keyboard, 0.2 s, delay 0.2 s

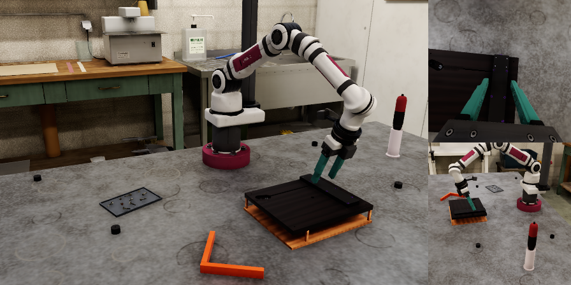R 299 449 972, -17 93 33, 88 0 47, 50. Camera 537, 0 34 94, 100 0 0

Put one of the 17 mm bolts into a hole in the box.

> a11 f1 s8 k1 e1 l1 z7
